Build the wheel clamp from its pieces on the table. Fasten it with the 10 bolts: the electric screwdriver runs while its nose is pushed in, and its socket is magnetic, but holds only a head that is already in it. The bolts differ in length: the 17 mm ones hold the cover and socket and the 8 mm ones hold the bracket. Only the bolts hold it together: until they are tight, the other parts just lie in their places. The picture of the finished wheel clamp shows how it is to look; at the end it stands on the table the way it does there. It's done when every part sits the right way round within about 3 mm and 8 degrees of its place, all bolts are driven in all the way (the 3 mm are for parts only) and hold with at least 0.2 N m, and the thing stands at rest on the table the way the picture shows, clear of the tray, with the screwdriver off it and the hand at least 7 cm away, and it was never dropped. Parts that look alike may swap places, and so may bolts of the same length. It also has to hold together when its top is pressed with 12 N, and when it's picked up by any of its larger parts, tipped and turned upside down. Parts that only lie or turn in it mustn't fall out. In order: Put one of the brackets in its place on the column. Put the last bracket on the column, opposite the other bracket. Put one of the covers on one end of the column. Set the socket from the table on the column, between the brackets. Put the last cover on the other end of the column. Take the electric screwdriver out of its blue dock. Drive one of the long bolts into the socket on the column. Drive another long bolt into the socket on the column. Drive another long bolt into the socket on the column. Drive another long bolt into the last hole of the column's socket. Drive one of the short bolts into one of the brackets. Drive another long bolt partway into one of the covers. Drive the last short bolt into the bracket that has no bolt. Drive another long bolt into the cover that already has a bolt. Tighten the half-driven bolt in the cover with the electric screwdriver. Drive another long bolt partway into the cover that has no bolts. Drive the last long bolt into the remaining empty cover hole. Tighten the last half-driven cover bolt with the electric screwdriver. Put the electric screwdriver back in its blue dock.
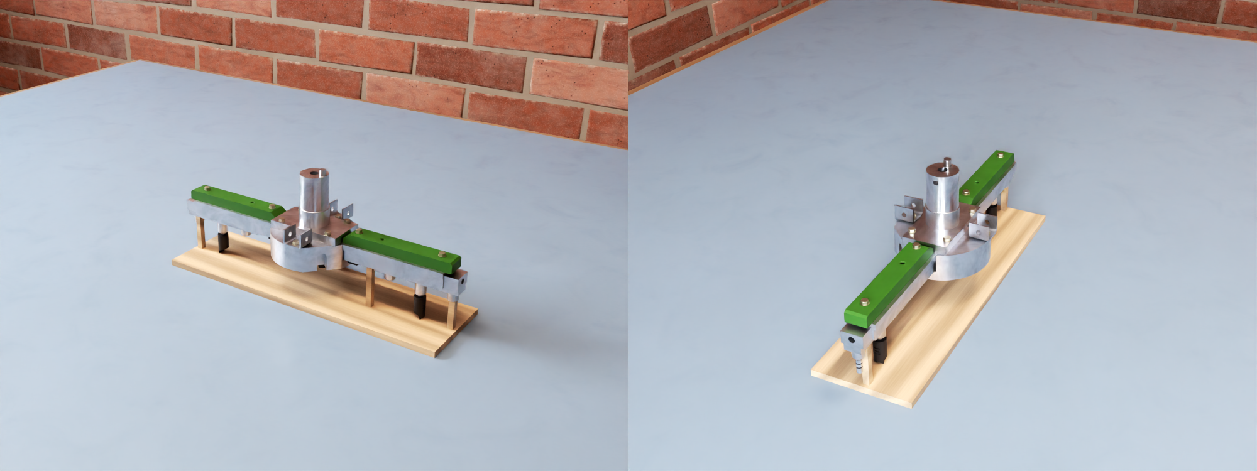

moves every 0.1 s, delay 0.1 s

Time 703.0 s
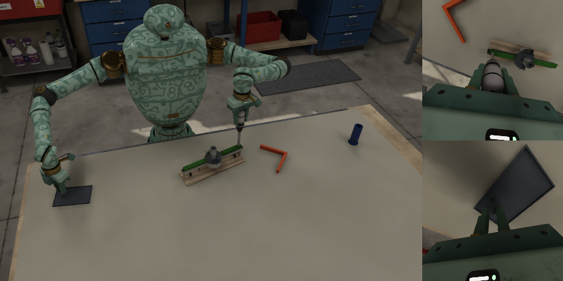C542 R341782484501600500588499453017e321710552 L527736542501600500414501449036e573699595

L500503501
hold
hold
hold
hold
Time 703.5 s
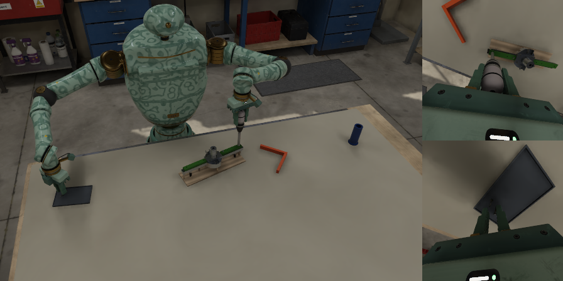C542 R341782484501600500588499453017e321710552 L527736542501600500414501449036e573699595

hold
L500504501
R501499501
R502500503
R503501506
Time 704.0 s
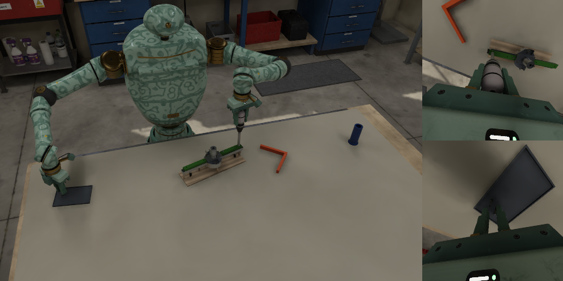C542 R341782484501600500588499453017e321709552 L527736542501600500414501449036e573699595

R503502507
R503501506
R502501504
hold
hold
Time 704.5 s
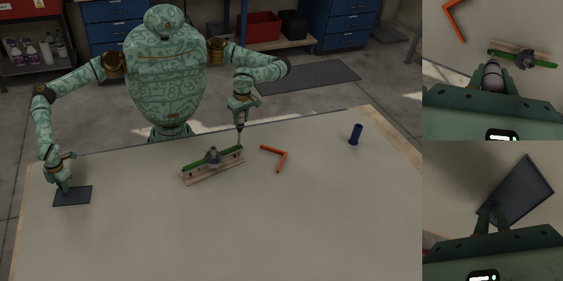C542 R343783487501600500588499453017e320709553 L527736542501600500414501449036e573699595

R500499500
hold
L500504501
R501501501
R500502501 L500503501
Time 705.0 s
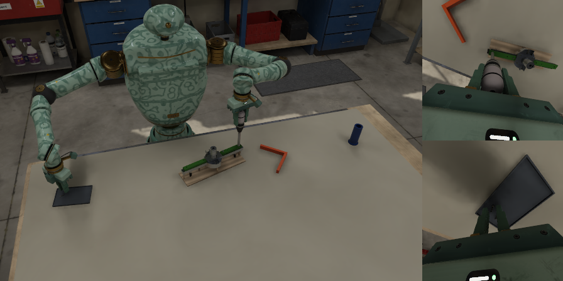C542 R343783487501600500588499453017e320709553 L527736542501600500414501449036e573699595

R499504500
R499504499
R500504499
R500504499
hold
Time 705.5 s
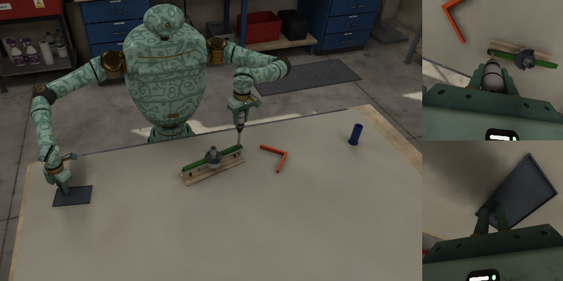C542 R342785487501600500588499453017e320710553 L527736542501600500414501449036e573699595

R500501500
R500501500
hold
R500501501
R500500500
hold
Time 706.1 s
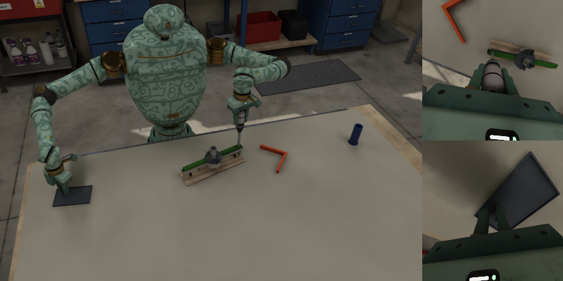C542 R342786486501600500588499453017e320710553 L527736542501600500414501449036e573699596

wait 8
R500500500500500500497
hold
R500500500500500500497
hold
R500500500499500500497
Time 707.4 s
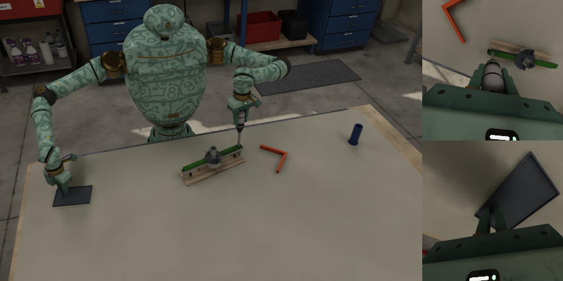C542 R342786486501600500588499453011e321710553 L527736542501600500414501449036e573699596

hold
R500500501500500500497
hold
hold
R501499500
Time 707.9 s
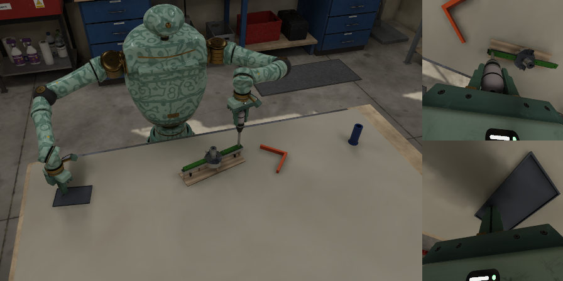C542 R342786487501600500588499453002e320710553 L527736542501600500414501449036e573699596

hold
R503499500
R506500500
R509499501
R510499501
R508499501
